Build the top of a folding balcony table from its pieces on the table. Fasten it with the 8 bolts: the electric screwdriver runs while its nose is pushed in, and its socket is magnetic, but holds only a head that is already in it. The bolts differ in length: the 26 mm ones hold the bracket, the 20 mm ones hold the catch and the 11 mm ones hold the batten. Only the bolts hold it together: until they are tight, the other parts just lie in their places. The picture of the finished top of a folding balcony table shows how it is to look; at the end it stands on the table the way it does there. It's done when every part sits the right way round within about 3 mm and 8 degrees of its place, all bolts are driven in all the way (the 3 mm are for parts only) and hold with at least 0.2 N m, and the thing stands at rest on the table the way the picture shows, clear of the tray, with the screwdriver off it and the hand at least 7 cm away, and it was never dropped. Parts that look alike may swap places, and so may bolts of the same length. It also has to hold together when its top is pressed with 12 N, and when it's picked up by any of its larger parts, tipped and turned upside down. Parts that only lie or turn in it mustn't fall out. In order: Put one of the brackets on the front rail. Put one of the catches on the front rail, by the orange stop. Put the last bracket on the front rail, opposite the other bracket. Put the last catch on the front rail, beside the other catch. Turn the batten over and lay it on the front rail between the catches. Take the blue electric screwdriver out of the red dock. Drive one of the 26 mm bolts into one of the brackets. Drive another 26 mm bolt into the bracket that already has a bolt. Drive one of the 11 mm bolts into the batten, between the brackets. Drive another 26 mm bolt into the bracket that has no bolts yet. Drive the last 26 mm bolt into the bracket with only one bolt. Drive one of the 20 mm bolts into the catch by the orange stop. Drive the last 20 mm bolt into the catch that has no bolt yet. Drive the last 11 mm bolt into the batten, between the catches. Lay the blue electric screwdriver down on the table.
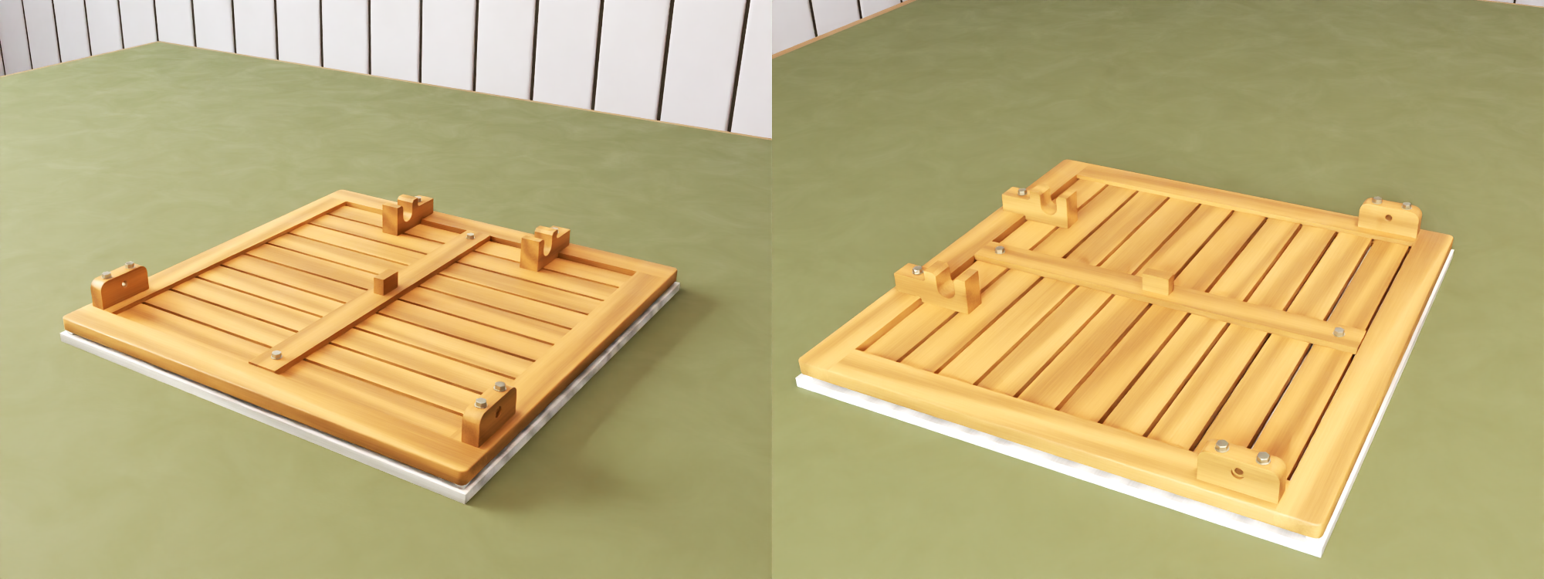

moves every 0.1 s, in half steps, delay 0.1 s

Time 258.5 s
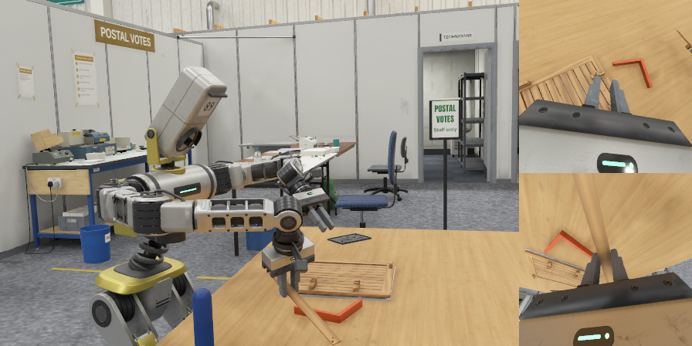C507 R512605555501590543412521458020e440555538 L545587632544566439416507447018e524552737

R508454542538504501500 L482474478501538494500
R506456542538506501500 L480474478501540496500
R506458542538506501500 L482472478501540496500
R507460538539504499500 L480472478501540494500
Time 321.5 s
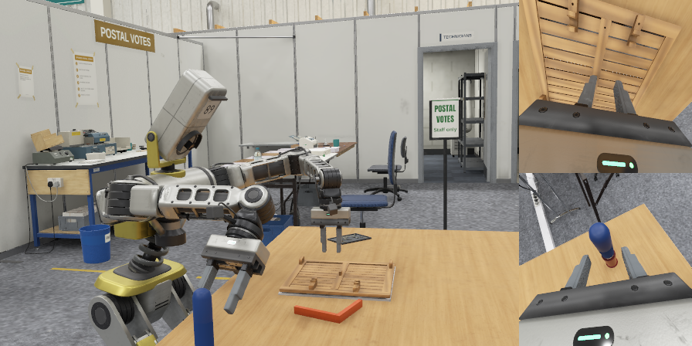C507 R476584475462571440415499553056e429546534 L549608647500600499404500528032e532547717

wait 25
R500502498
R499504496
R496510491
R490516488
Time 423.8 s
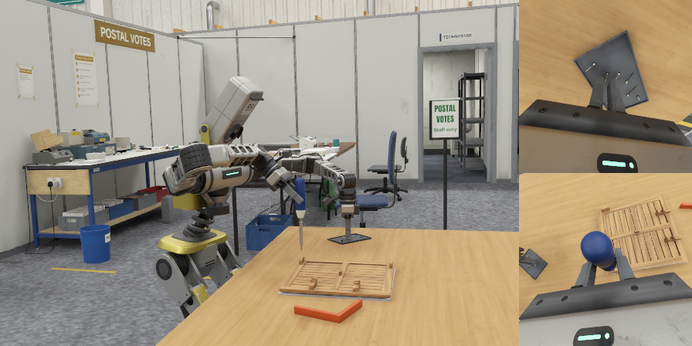C507 R532577692568571481473500404033e452535646 L582628776500600501516499599009e555562842

hold
hold
hold
hold
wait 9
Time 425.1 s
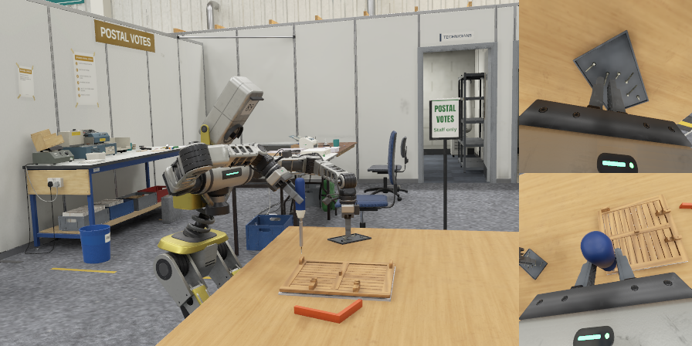C507 R532577692568571481473500404033e452535646 L582628776500600501516499599009e555562842

hold
hold
hold
hold
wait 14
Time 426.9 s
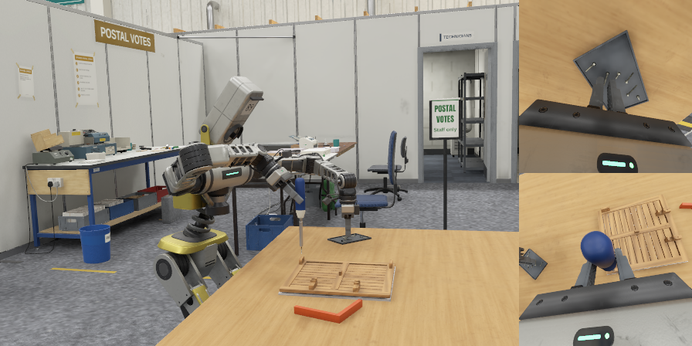C507 R532577692568571481473500404033e452535646 L582628776500600501516500599009e555562842

hold
hold
hold
hold
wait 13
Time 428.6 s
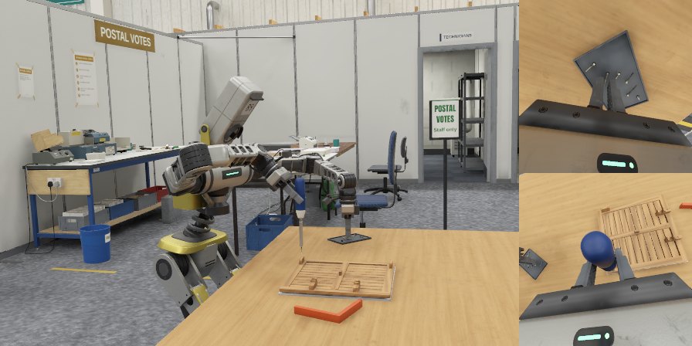C507 R532577692568571481473500404033e452535646 L582628776500600501516500599009e555562842

hold
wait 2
L500502500500502500500
R500500498 L500504500
R500502498 L500506500500504500500
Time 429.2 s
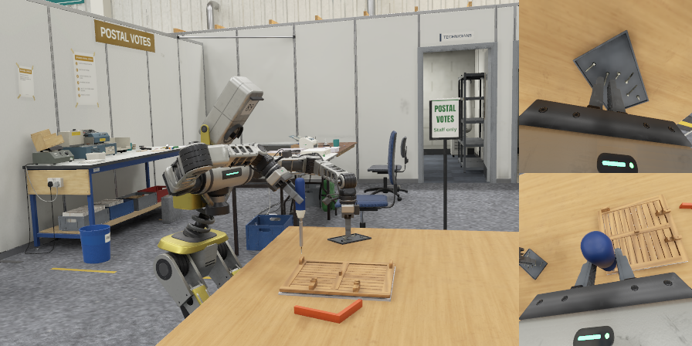C507 R532577692568571481473500404033e452535646 L582628776500600501517500599009e555562842

R500504500 L500508502
R500504500 L500512502500502500500
R500504500 L500512502500502500500
R500504502 L498512500
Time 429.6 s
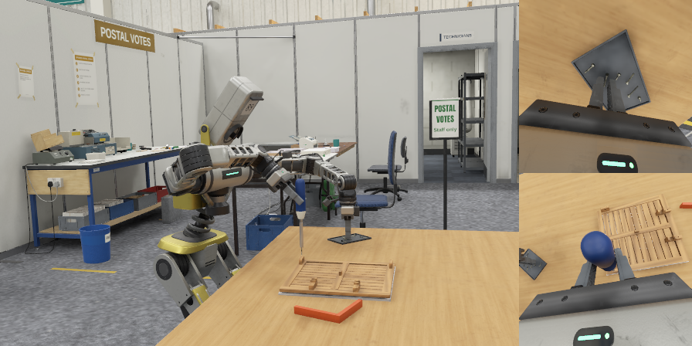C507 R533578692568571481473500404033e452535645 L582630776500600501519500598009e555563842

R499504504 L500508500
R502504502 L500506500
R502504500 L500504500
R500502500
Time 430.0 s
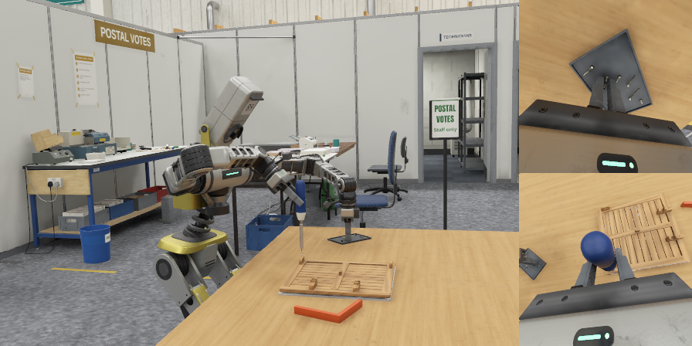C507 R533579692568571481473500404033e453536645 L582632776500600501520500598009e555563841

R498504500
L500500500500500500497
hold
L500500500500500500497
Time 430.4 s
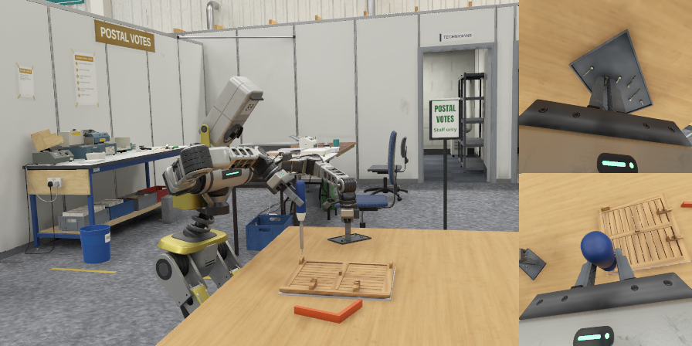C507 R533579692568571481473500404033e452536645 L582632776500600500520500598002e555563841

hold
hold
L500500500500500500508
hold
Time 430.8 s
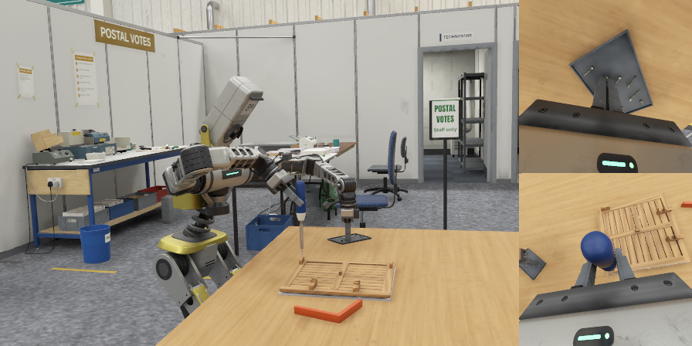C507 R533579692568571481473500404033e452536645 L582632776500600500520500598002e555563841

hold
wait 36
L500498500
R500502500 L500496500
R500498500 L500490500
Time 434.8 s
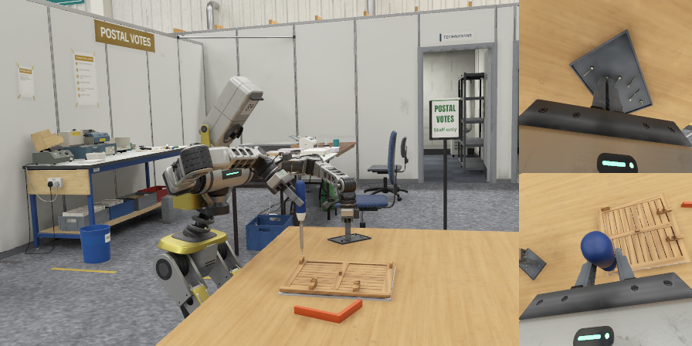C507 R533579692568571481473500404033e452536645 L582632776500600500520500598002e555563842

R500494498 L498484500
R500492498 L497478495500498502500
R500490500 L494476489497496507500
R500494500 L490480478495492513500
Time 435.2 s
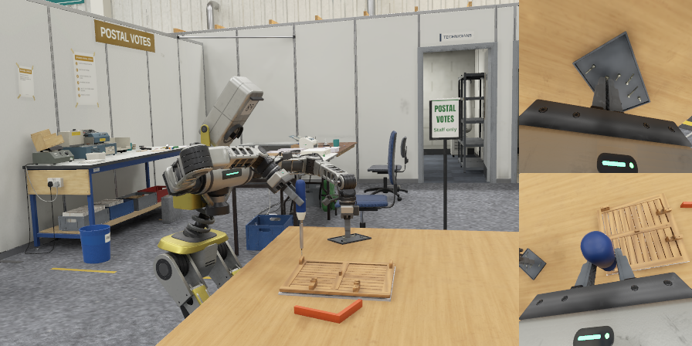C507 R533578692568571481473500404033e452536645 L581628776499600500519500598002e555563842

R500500500 L484486468492488521500
R500502498 L481486460489484526500
R500504500 L481484453488482528500
L480484447488482530500
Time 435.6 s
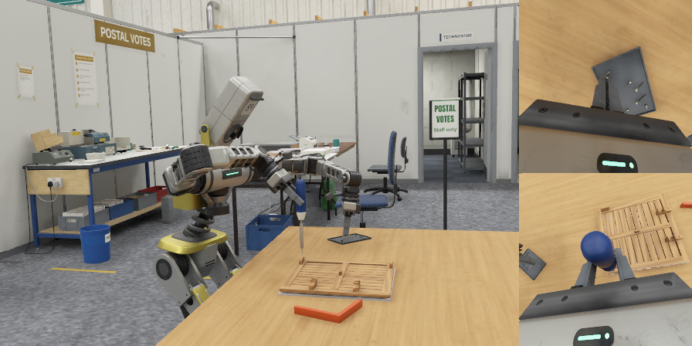C507 R533578692568571481473500404033e452536645 L578625768483598493508509599002e556563838

R498502502 L478486445486480530500
R498502500 L476488446486480532500
R500502500 L476488446486480532500
R500502500 L480488447488482530500e509508475
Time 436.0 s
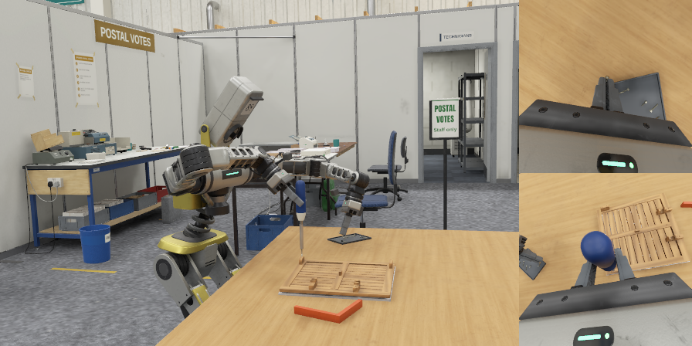C507 R533579692568571481473500404033e452536645 L573621756461589478489519597002e560566831

R500504500 L481488449488482530500
L481488449486480530500
L479488449486480532500
R500504500 L479490449488480532500
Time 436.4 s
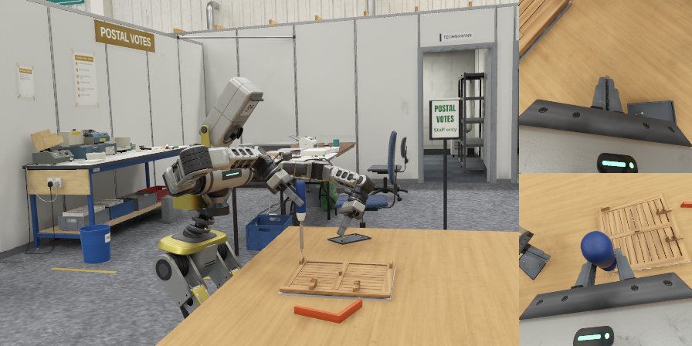C507 R533579692568571481473500404033e452537645 L569619746448578465473523593002e561568827

L481492449488480530500
L484492448486480530500
L484490446486480532500
L484490446488482532500
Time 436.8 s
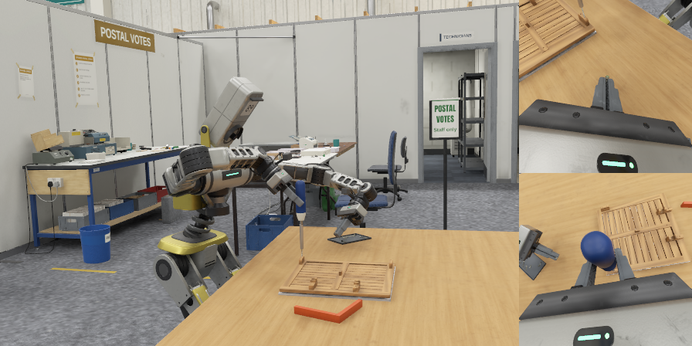C507 R533579692568571481473500404033e452537645 L565617735438561450454523586002e561572823

L484490446488482530500
L484492448486480530500
L484492448486480530500
L484494448488480532500e493526484
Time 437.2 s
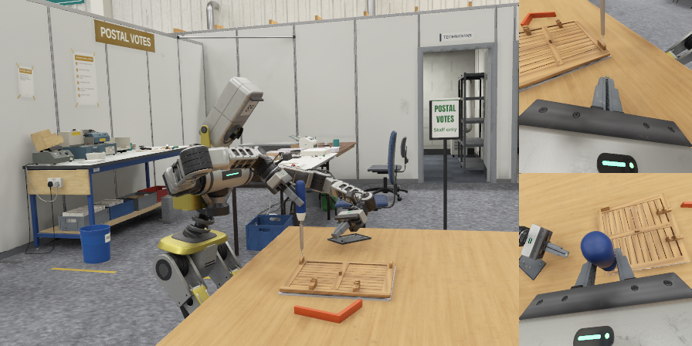C507 R533579692568571481473500404033e452537645 L561615724434540437438518576002e561579819

L486494448488480532500
L487496453486480530500
L486496455486480530500
L488494457488482528500
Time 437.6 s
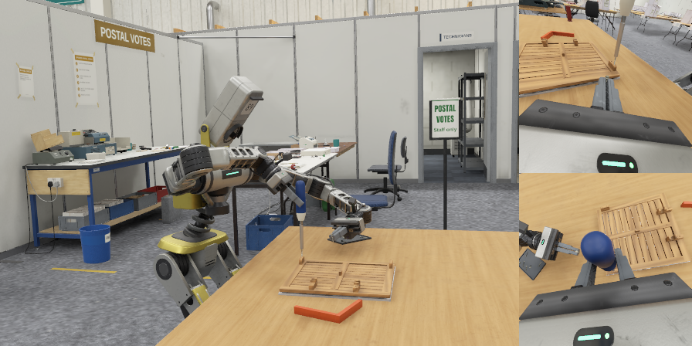C507 R533579692568571481473500404033e452536645 L558614713437519425425509565002e559585816

L491496464491486523500
L495498475493490515500
L497500483496494509500
L500500492497496506500
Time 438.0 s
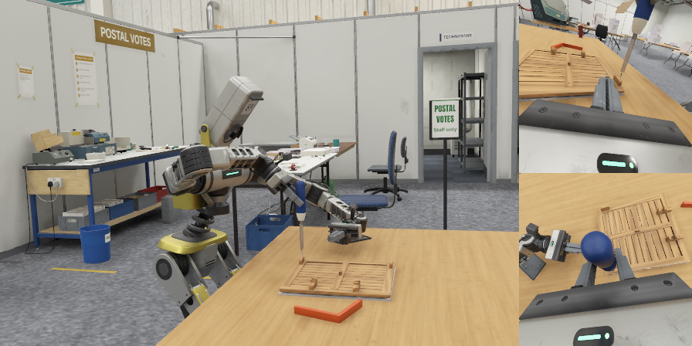C507 R533579692568571481473500404033e452536645 L556613706442505418418501558002e556592814

hold
L498500500500500500500
hold
L500500500
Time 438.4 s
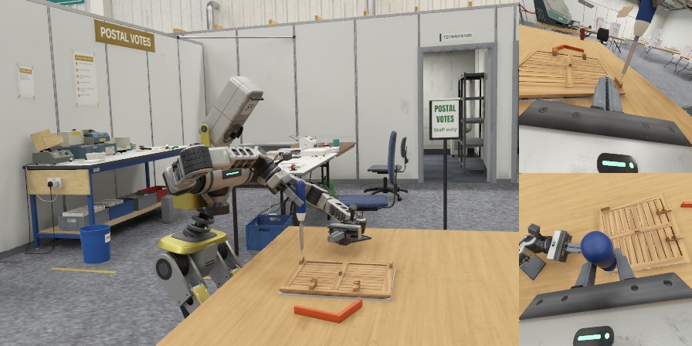C507 R533579692568571481473500404033e452536645 L556613705443503418418500557002e556593813

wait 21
R500502500
R500500500
R502498500
R502496500
R500494500
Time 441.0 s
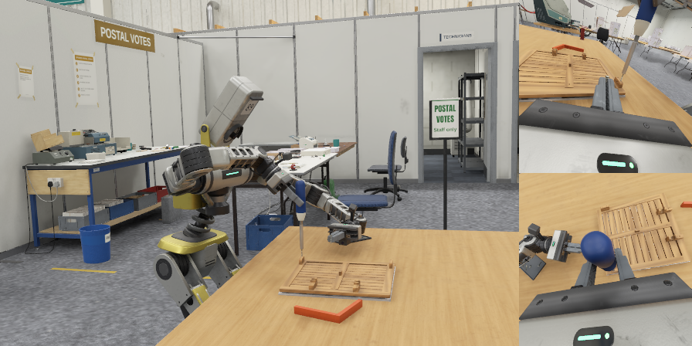C507 R533579692568571481473500404033e452536645 L556613706443503418418500557002e556593813

R500492500
hold
hold
R500500500
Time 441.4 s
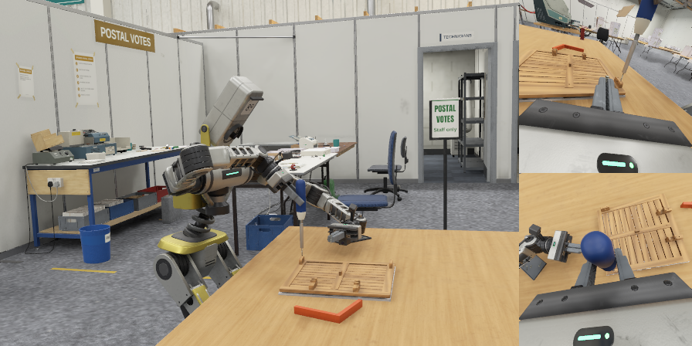C507 R533578692568571481473500404033e452536645 L556613705443503418418500557002e556593813

R500502502
R500504502
R500504502
hold
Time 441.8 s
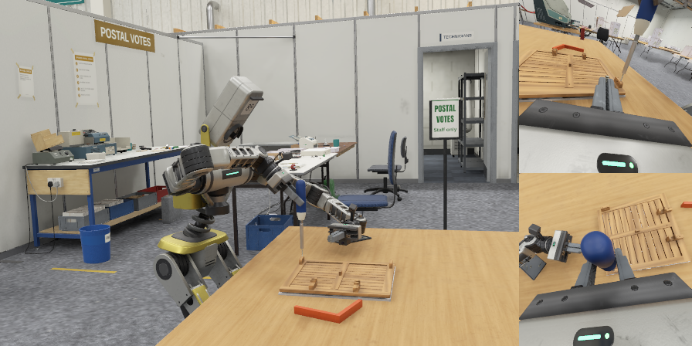C507 R533579692568571481473500404033e453536645 L556613706443503418418500557002e556593813

R498502500
hold
hold
R500498500
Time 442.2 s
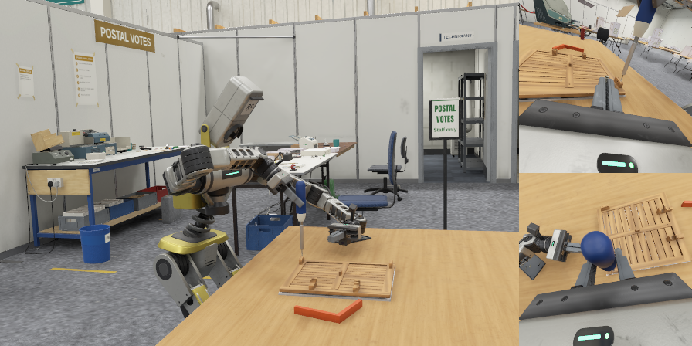C507 R533580692568571481473500404033e453536645 L556613706443503418418500557002e556593813

hold
hold
hold
hold
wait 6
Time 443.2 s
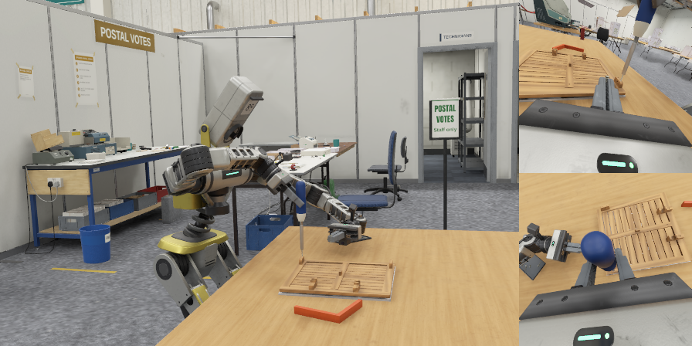C507 R533580692568571481473500404033e453536645 L556613705443503418418500557002e556593813

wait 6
R500500500
hold
R500502500
R500506500
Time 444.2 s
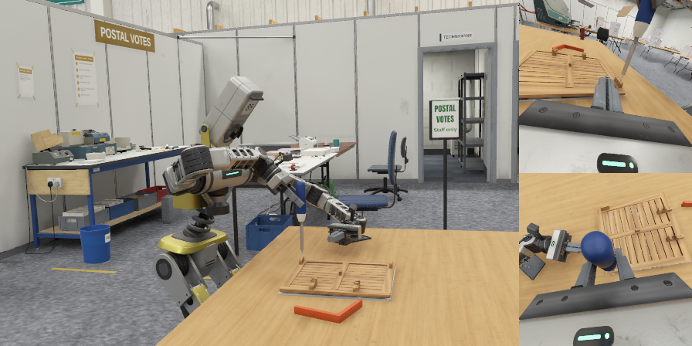C507 R533580692568571481473500404033e453537645 L556613705443503418418500557002e556593813

R500508500
R500510500
R500510500
R498510500
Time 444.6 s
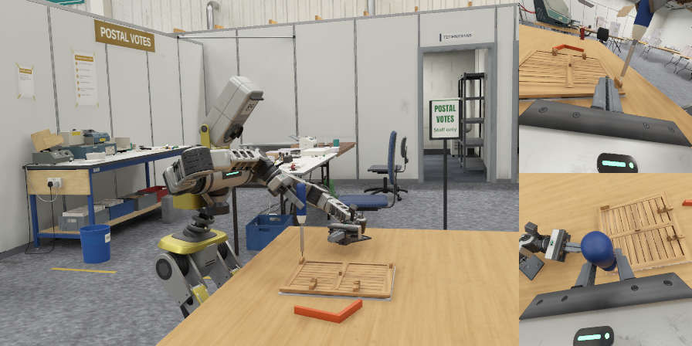C507 R533582692568571481473500404033e453538645 L556613705443503418418500557002e556593813

R500508500
R500506500
R500506500
R498508502
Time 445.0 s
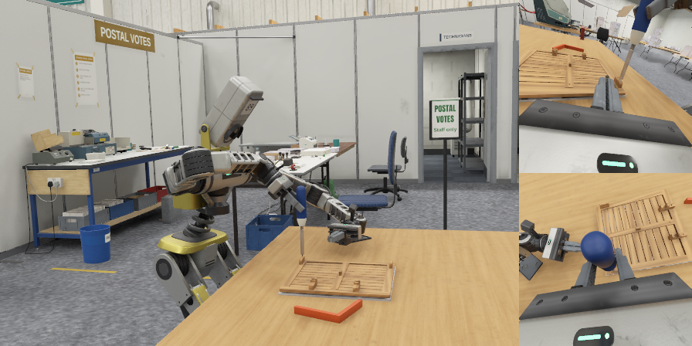C507 R533584692568571481473500404033e453539645 L556613705443503418418500557002e556593813

R496510499
R496512499
R496512499
R496514501
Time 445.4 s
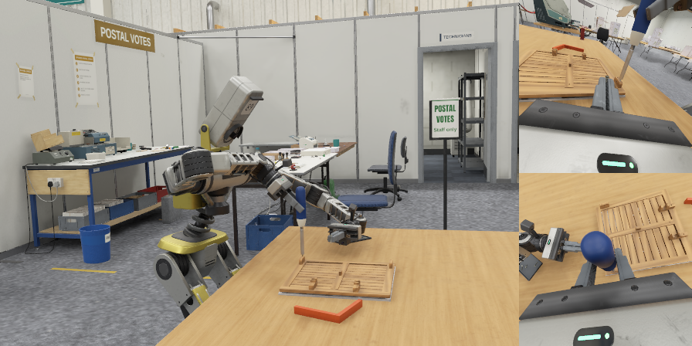C507 R533584692569570481473500404033e453539645 L556613706443503418418500557002e556593813

hold
R500512500
hold
hold
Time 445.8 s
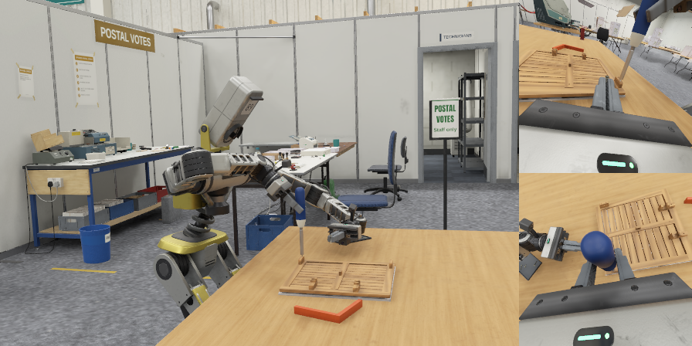C507 R532585692569570480473500404033e453539645 L556613706443503418418500557002e556593813

hold
R498510500
hold
R498512500
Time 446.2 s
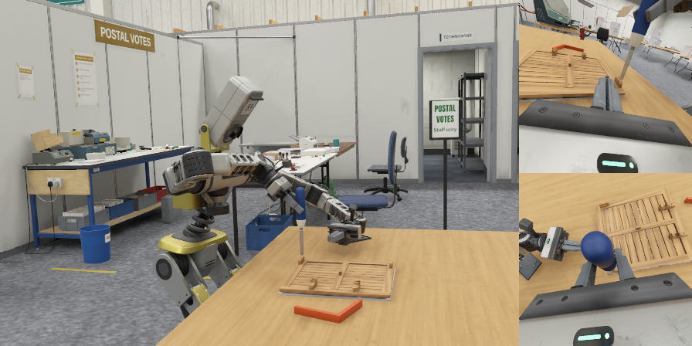C507 R532585692569570480473500404033e453539645 L556613706443503418418500557002e556593813

hold
hold
hold
hold
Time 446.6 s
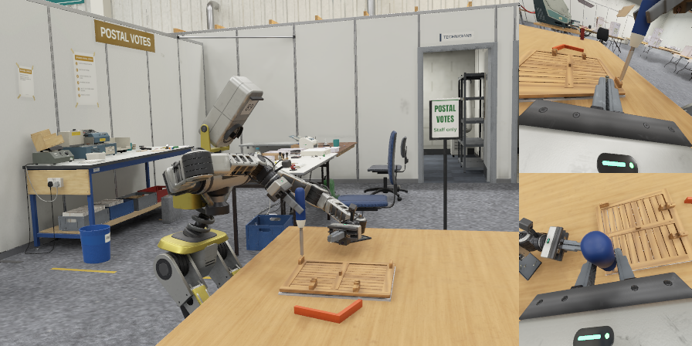C507 R532585692569570481473500404033e453540645 L556613706443503418418500557002e556593813

hold
hold
hold
R500512500
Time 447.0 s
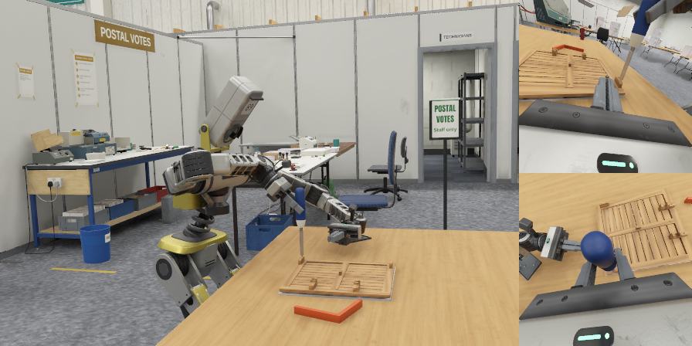C507 R532585692569570481473500404033e453540644 L556613706443503418418500557002e556593813

hold
R498510500
hold
hold
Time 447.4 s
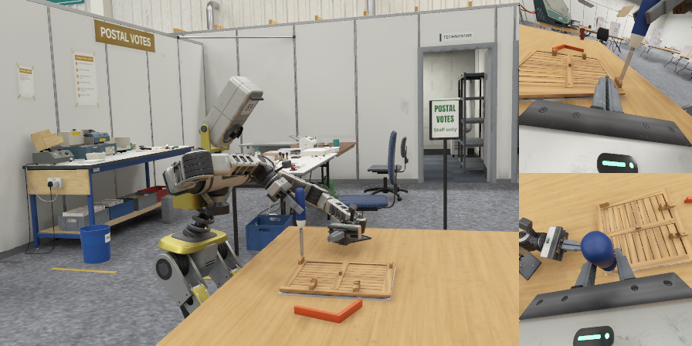C507 R532585692569570480473500404033e453540644 L556613706443503418418500557002e556593813

R500510500
hold
hold
R498512500
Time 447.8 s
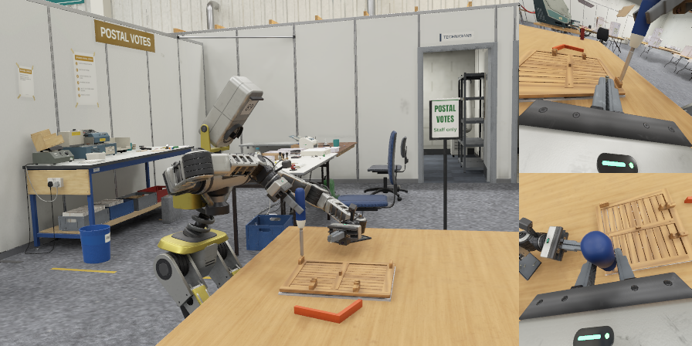C507 R532585692569570480473500404033e453540645 L556613706443503418418500557002e556593813

R498510498
hold
R500506498
R500504498
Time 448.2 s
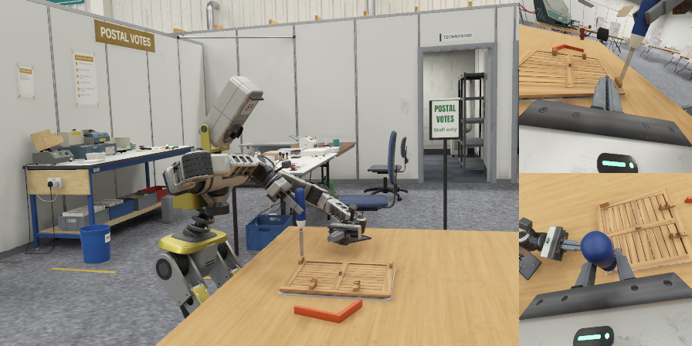C507 R532585692569570481473500404033e453540644 L556613706443503418418500557002e556593813

R500502498
R500500500
R502498500
hold
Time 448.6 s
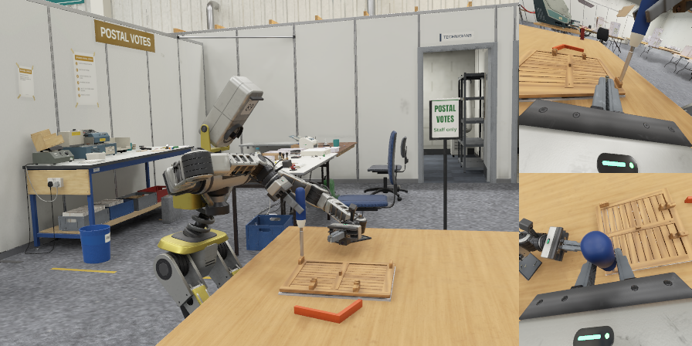C507 R532585692568570481473500404033e453540644 L556613706443503418418500557002e556593813

R500498498
hold
hold
hold
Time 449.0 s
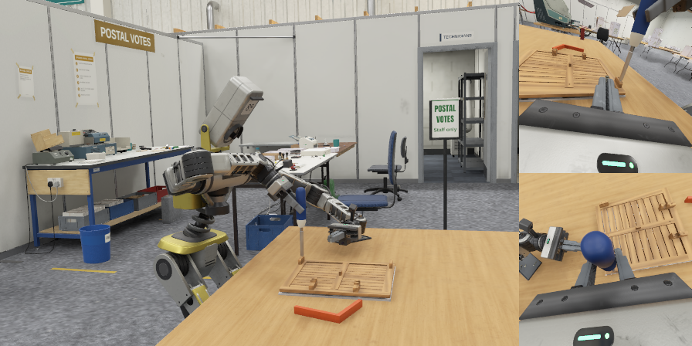C507 R533585692568571481473500404033e453539644 L556613705443503418418500557002e556593813

hold
hold
hold
hold
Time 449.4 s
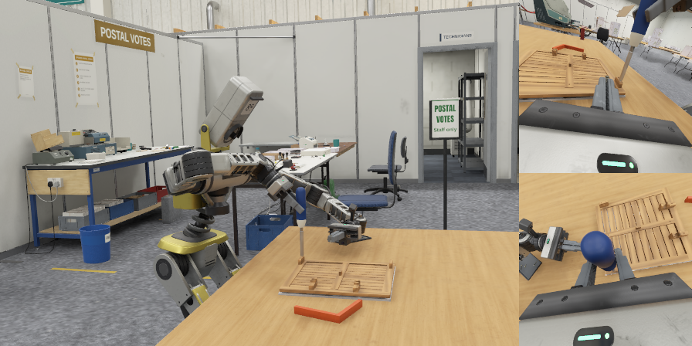C507 R533585692568571481473500404033e453539644 L556613705443503418418500557002e556593813

hold
hold
hold
hold
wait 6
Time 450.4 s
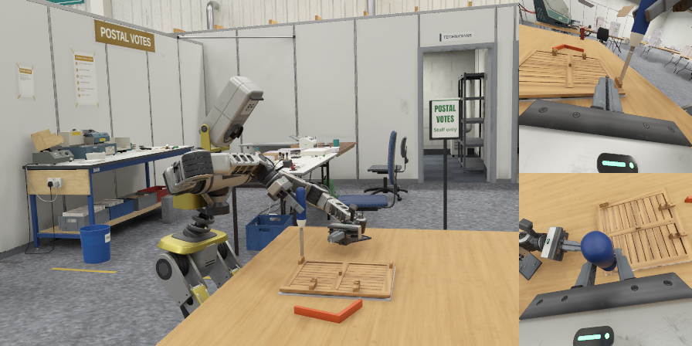C507 R533585692568571481473500404033e453539644 L556613705443503418418500557002e556593813

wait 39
R504498503498500502500
R509498506495500505500
R517500509493500513500
R524502513490500518500
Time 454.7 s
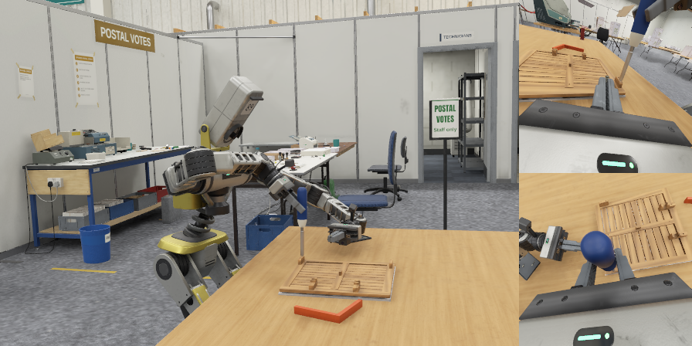C507 R535585693564574479473496404033e457538647 L556613705443503418418500557002e556593813

R531504518488500522500
R533508519487500526500e564474547
R531508516487500526500
R528508514490500522500
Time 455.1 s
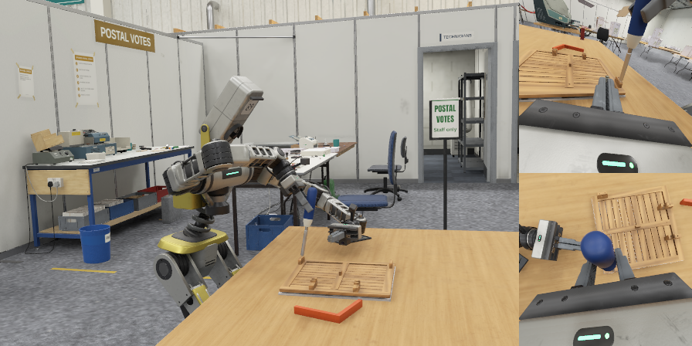C507 R541586696552581472474484405033e467534653 L556613706443503418418500557002e556593813

R520504510491500517500
R513500507494500511500
R507494503
R504488503
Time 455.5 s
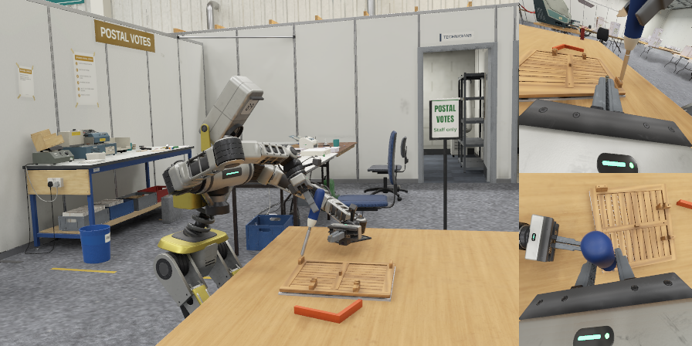C507 R545587698542585468477476406033e476532661 L556613705443503418418500557002e556593813

R502480502
R504470503500500498500
R509456504503500493500
R519446508507502487500
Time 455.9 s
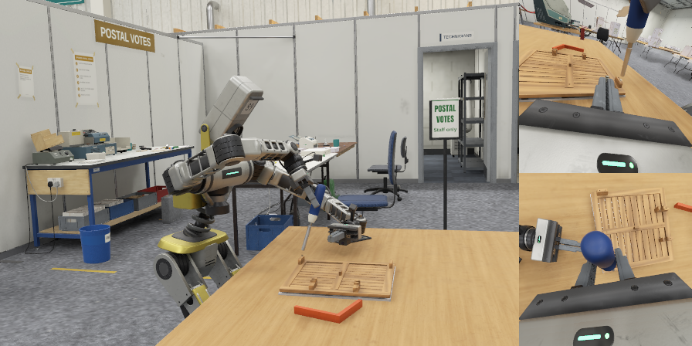C507 R546582699543585468476476406033e475531662 L556613705443503418418500557002e556593813

R528438514510504480500
R535440519512504472500
R541446522512504468500
R541460520512506470500
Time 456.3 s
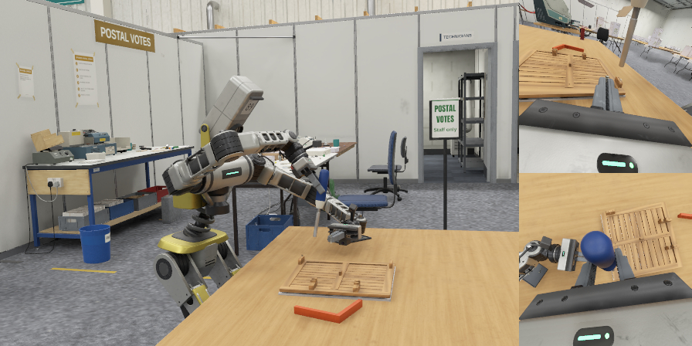C507 R552570701556578473471488405033e474528662 L556613706443503418418500557002e556593813

R533478517511504476500
R522492512507502483500
R509500506504500491500
R504504503
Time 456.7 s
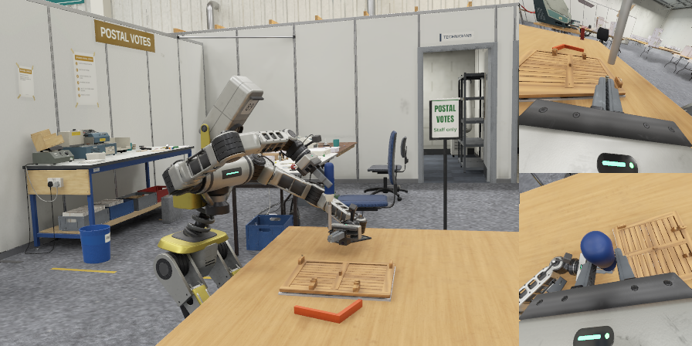C507 R558566705567570477468499405033e475528663 L556613705443503418418500557002e556593813

hold
hold
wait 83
R500502502
R500504502
